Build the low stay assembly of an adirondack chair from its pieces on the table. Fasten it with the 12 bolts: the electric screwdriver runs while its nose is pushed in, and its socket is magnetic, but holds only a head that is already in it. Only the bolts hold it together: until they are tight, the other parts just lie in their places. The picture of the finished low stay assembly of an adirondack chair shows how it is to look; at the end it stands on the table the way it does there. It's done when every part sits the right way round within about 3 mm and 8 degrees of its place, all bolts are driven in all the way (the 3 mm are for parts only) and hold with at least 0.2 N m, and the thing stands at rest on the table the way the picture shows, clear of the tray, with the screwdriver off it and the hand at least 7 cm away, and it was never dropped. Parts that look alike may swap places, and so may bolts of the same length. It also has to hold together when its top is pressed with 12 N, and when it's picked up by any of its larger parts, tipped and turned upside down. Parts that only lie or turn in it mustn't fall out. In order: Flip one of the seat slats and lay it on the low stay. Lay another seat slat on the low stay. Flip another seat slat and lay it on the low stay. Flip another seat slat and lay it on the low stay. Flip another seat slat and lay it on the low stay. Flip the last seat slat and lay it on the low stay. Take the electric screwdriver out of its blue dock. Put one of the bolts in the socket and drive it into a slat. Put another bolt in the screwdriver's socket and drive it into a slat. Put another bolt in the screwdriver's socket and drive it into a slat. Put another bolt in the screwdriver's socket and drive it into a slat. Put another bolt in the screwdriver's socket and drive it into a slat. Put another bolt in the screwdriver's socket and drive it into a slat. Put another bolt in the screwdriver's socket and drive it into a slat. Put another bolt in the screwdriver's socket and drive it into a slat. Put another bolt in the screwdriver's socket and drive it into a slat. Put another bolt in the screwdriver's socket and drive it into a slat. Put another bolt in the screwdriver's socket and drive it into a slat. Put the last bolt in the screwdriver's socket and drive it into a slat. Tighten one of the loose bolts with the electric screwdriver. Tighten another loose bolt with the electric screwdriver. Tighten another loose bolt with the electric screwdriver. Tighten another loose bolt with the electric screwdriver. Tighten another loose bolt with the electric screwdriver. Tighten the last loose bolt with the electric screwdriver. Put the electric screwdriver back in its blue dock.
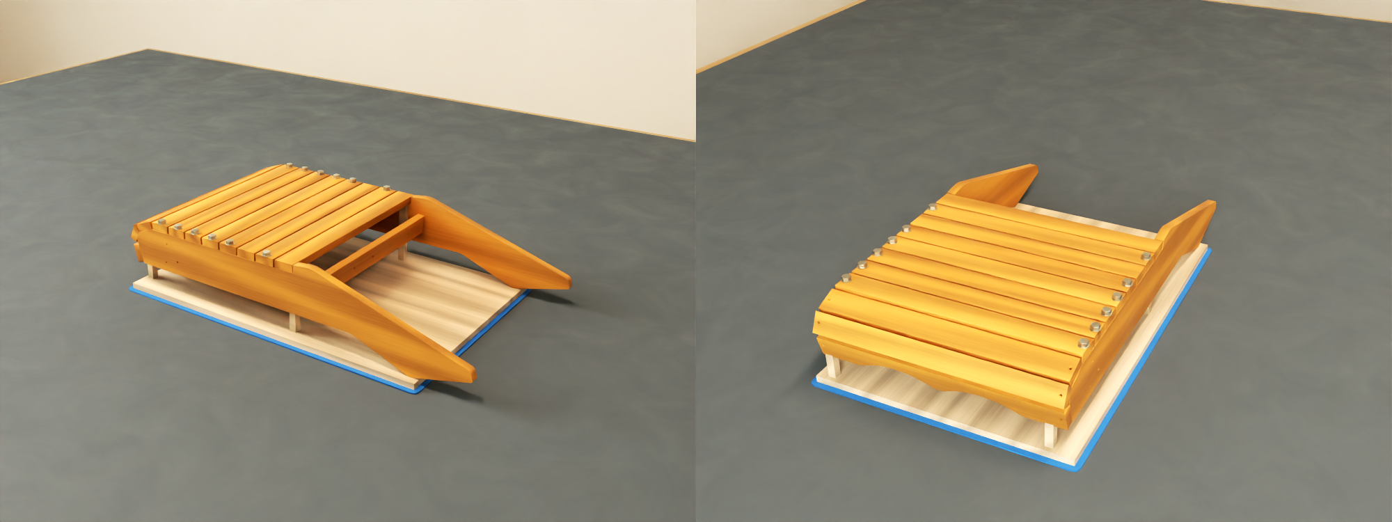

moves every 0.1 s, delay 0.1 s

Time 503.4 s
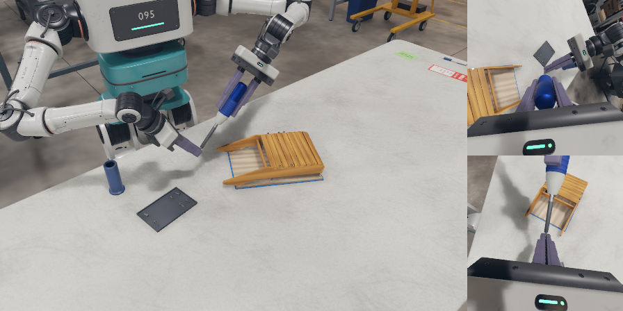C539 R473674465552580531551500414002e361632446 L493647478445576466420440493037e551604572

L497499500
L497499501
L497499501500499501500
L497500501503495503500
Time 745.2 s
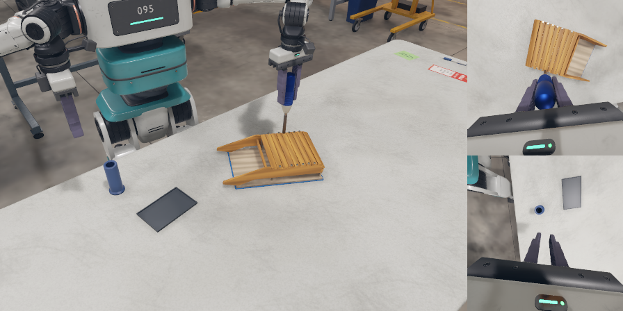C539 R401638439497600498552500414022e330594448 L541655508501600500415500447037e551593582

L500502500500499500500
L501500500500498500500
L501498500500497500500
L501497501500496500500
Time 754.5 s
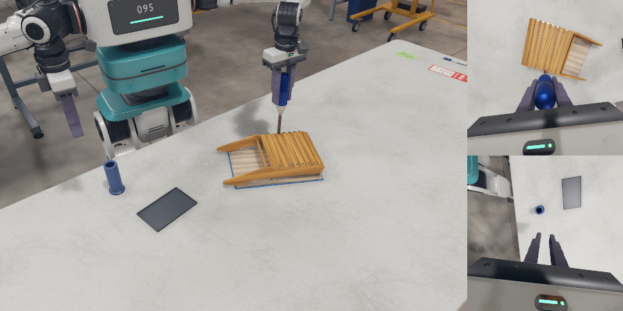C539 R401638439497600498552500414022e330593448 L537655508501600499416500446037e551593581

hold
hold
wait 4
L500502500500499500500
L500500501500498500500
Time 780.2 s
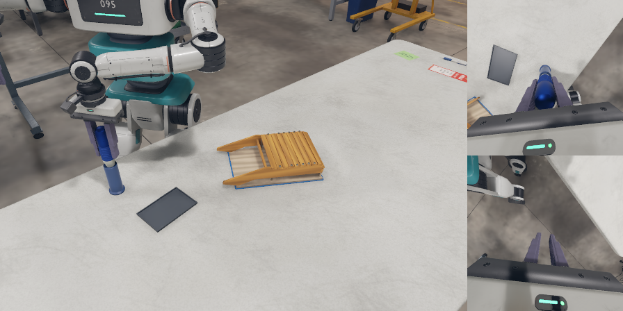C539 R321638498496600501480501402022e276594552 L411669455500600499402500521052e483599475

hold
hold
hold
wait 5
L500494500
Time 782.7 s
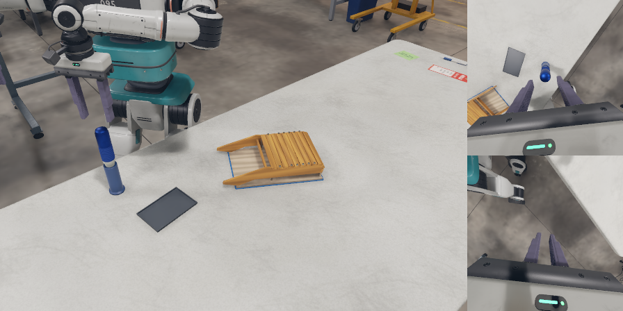C539 R321638498496600501480501402022e276594552 L411638455500600499402501521062e481584475

hold
hold
hold
hold
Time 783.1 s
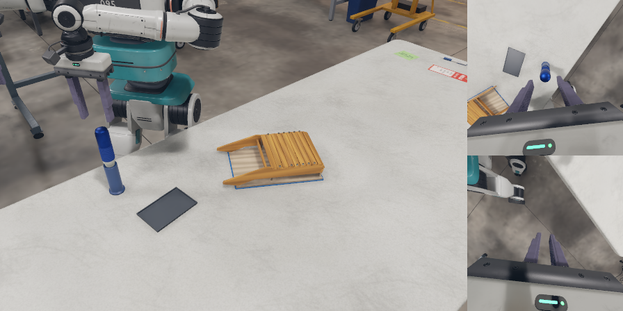C539 R321638498496600501480501402022e276594552 L411638455500600499402501522062e481584475

done
